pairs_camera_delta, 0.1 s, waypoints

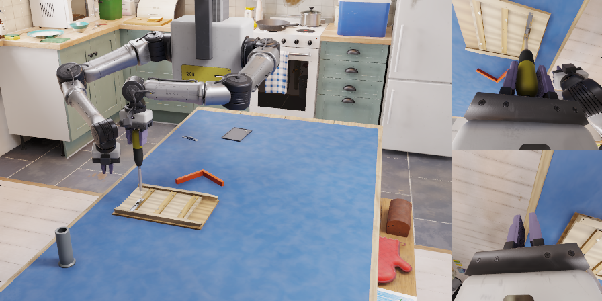R -435 65 1800, -9 76 64, 99 1 13, 13. L -292 -34 1611, -2 93 37, -96 -11 24, 32. Base. Camera 877, 0 -91 -41

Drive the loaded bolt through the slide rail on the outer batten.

R: position x=+0 y=+0 z=+0 | L: position x=+0 y=+4 z=+2 rotation rx=+0.1 ry=-0.1 rz=+0.1 grip=-32 | base forward=+0 left=-1 turn_left=+0.0
